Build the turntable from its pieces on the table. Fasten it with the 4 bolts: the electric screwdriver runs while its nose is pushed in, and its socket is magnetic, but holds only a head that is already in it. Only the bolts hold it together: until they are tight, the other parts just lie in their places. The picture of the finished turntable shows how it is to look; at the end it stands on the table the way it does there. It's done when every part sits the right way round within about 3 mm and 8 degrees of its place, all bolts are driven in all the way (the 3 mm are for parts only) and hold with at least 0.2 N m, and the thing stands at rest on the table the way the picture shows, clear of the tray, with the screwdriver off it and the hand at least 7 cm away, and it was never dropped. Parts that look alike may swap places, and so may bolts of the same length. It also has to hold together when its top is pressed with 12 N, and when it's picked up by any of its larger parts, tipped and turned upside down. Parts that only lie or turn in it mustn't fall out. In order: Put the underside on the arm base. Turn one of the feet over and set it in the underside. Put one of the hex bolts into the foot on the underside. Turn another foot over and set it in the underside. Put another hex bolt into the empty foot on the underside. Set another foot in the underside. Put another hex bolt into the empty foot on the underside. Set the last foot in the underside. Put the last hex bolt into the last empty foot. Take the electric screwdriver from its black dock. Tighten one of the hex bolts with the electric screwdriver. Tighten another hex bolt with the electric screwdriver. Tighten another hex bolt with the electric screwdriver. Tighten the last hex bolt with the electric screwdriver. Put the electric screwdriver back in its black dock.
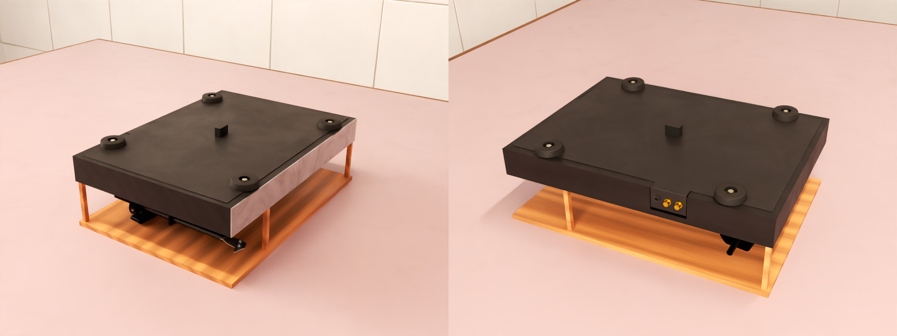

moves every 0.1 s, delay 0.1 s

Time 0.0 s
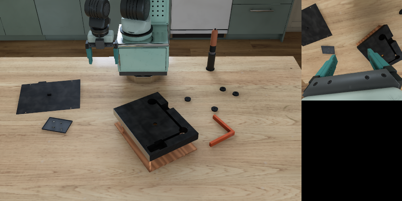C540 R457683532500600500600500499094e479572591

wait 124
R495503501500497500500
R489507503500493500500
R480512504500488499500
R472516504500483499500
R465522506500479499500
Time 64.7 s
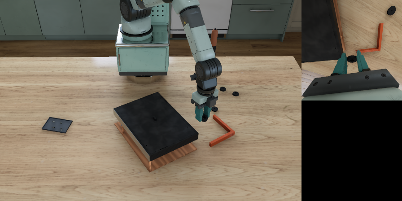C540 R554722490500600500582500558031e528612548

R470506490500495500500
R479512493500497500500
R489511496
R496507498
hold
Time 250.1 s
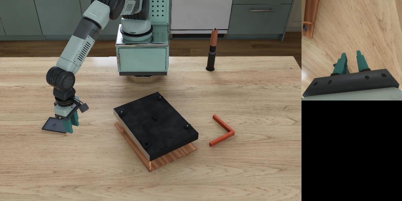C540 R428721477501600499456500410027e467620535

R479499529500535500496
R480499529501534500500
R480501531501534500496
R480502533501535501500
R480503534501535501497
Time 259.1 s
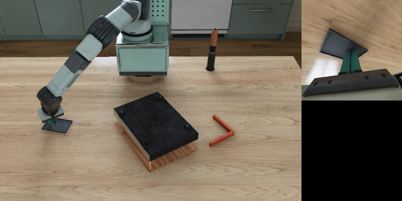C540 R393753517477591535416500445006e461647528

R500501500
hold
R500502500
hold
R500500500
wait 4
R500500500500500500515
R500500500500500500506
hold
hold
hold
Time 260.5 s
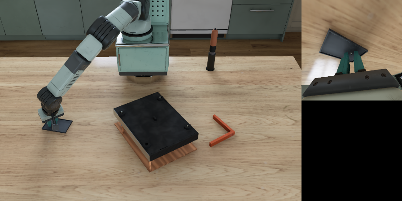C540 R393753517477591535416500445013e460647528

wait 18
R500499500
R500493500
R500487500
R500485500
R500489501
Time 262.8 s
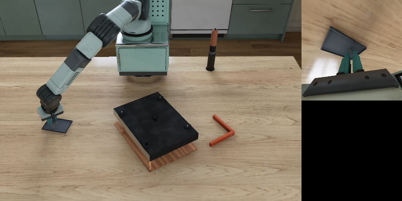C540 R393750517477591535416500445012e461645528

R500497501
R500503501
hold
hold
R500501500
hold
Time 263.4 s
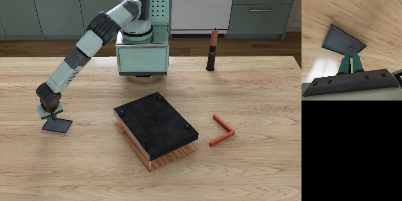C540 R393749517477591535416500445012e461643528

hold
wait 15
R500500500505500503500
R500501499510501506500
R501501499513502508500
R500501499513502509500
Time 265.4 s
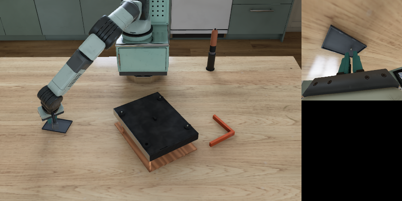C540 R393749517474587541416500446012e464648527

R500501499513501509500
R500501499514501508500
R500502499514501508500
R500502499513501508500
R500503499510501506500
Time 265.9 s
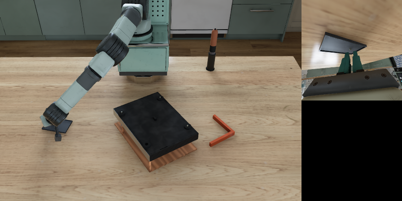C540 R393749517463569562414500448012e468666525

R500504500508501504500
R500505500506500503500
R500504500504500503500
R500503500502500502500
hold
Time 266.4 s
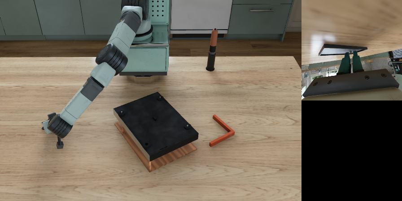C540 R393751516458557571414500449012e466677527

R500501500
R500501500
R500502500
hold
R500500500
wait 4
R500500500500500500488
hold
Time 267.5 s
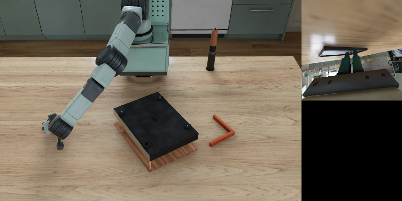C540 R393752516458556571414500449012e466678527

hold
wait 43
R500499500
R501493500
R503485499499499500500
R508475496498497499500
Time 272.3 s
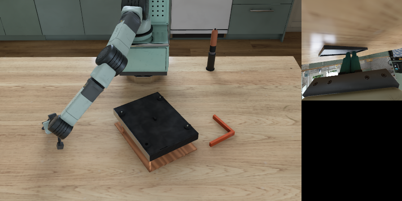C540 R393751516458556571414500449006e466677527

R513467494498495498500
R517459491497493498500
R520454490496492497500
R526456486494489496500
R531463482494487494500
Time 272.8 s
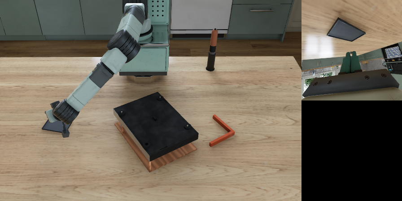C540 R400732513453562563420500440006e481656523

R538475479493484493500
R542487478492482492500
R546495476492480491500
R549499475493480489500
R548500475494481489500
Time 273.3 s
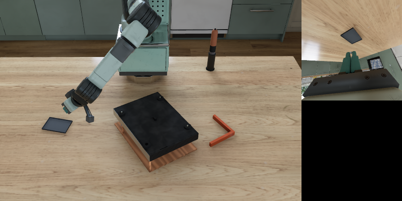C540 R421721502446575538442499419006e501632528

R549500474494480488500
R548500473495480488500
R547501473496480487500
R547500474497480487500
R547498475497480487500
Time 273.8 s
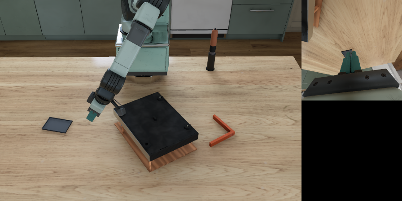C540 R447721488455589512475500403006e508619536

R548498475498480487500
R548498475500480487500
R548499476501480487500
R546499476501481487500
R546500475502480487500
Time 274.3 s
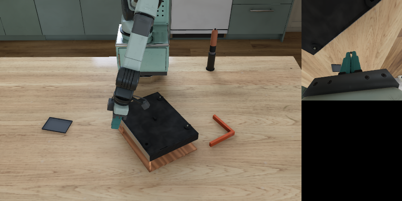C540 R472720475475597497512500401006e504612538

R545501475503480487500
R540501479504482489500
R534500482504486491500
R524504487503490494500
R516509492502494496500
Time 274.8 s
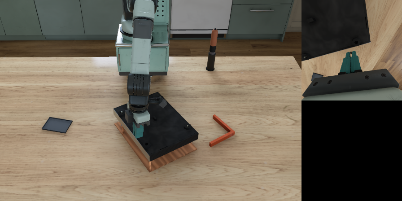C540 R494720464497600499543500410006e499618534

R507508496500497498500
hold
hold
hold
hold
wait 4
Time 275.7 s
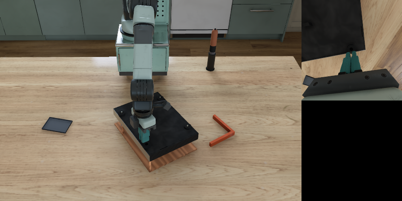C540 R498722461500600500549499413006e499622532

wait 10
R500501500501500499500
R500504500503500495500
R500507500505500492500
R501510500505500490500
R501510500505500490500
R500509500505500492500
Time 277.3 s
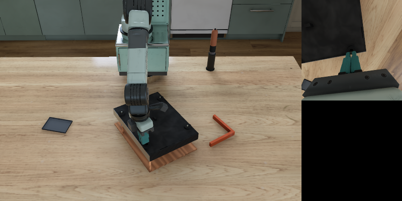C540 R498725461510599505549500413006e493627529

R500506500503500494500
hold
hold
hold
hold
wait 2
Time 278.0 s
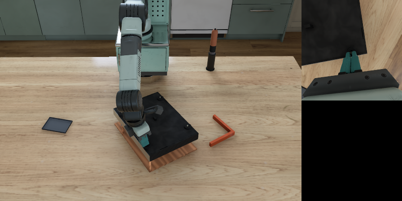C540 R498728461519598510549499413006e489632527

R500501500
R500502499
R500502499
R500501500
R500501500
R500501500
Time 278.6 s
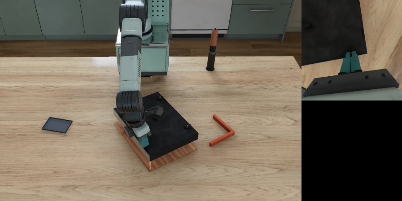C540 R498728461519598510549499413006e489632527

R500501500
R500501500
R500501500
R500501500
R500502500
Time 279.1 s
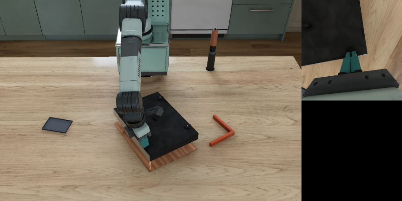C540 R498729461519598510549499413006e489633527

hold
R500500500
hold
hold
hold
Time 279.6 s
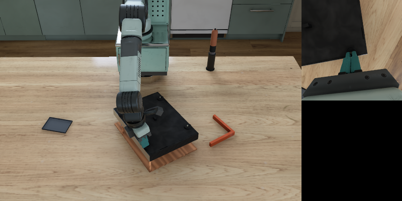C540 R498729461519598510549499413006e489633527

hold
hold
hold
hold
R499501500
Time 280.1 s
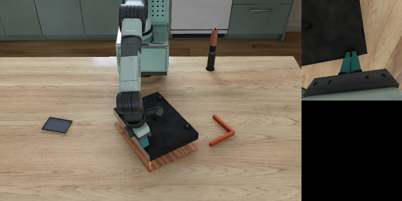C540 R498729461519598510549499413006e489633527

R499501499
R500501499
hold
R501501500
hold
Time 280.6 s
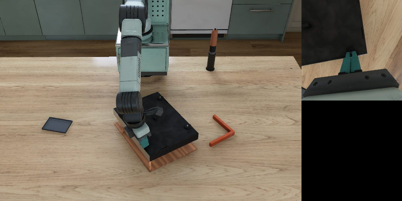C540 R498729461519598510549500413006e489633527

R502501501
R501501502
hold
hold
R499500500
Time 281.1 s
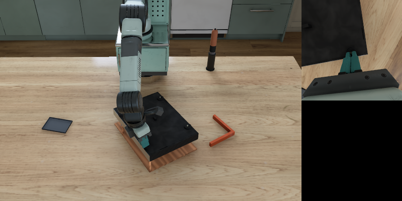C540 R499729462519598510549499413006e489632527

R498500499
hold
R500500499
R501500499
hold
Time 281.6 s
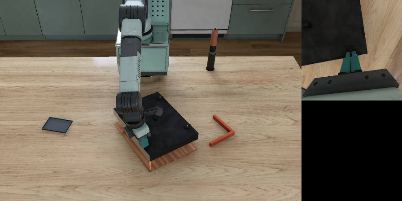C540 R498729461519598510549499413006e489633527

R501500500
hold
hold
hold
hold
hold
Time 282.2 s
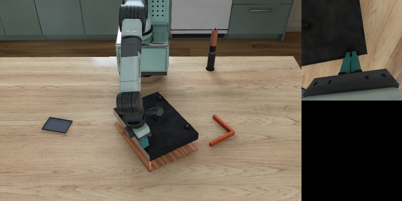C540 R498729461519598510549499413006e489633527

hold
hold
hold
R500501500
hold
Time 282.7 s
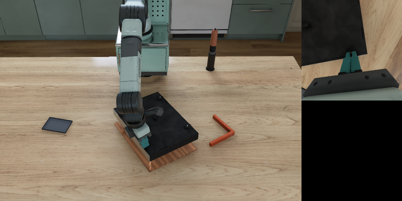C540 R498729461519598510549499413006e489633527

R500502500
hold
R500500500
hold
hold
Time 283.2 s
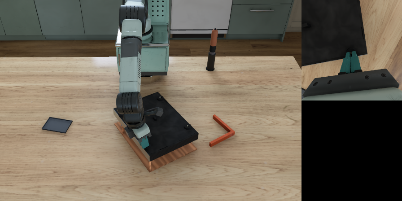C540 R498730461519598510549499413006e489633527

hold
hold
hold
hold
hold
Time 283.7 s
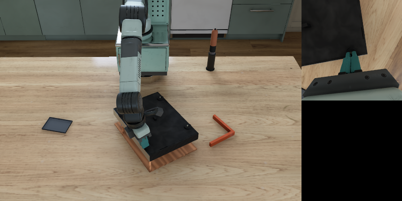C540 R498730461519598510549499413006e489633527

R500500501
hold
hold
R500500500500500500514
R500500500500500500506
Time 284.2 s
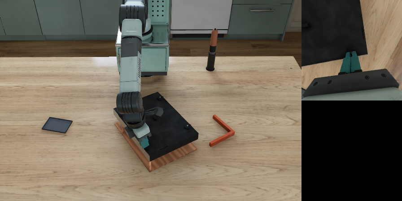C540 R498730461519598510549499413006e489633527

hold
hold
hold
hold
hold
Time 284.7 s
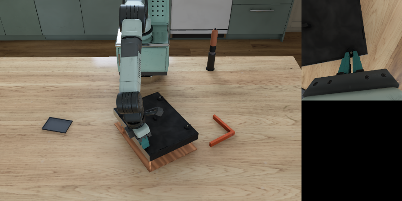C540 R498730461519598510549499413012e489633527

hold
hold
hold
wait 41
R500498500
R501490501
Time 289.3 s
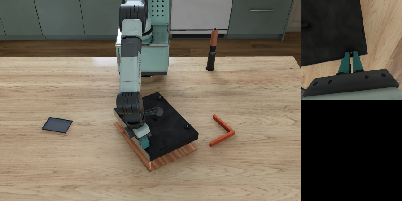C540 R498730461519598510549499413012e489633527

R502480503500498500500
R505469508500495500500
R508463515500493501504
R512463523500489501500
R515470530500485501500
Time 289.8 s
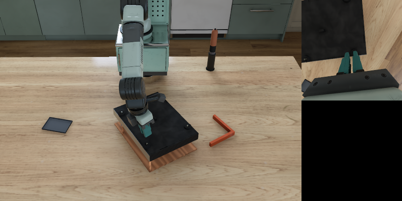C540 R501715466517598511555499417015e490622531

R519480538499481501500
R521490542499479501503
R524494545499478501500
R525495544499478501500
R527494542499478501500
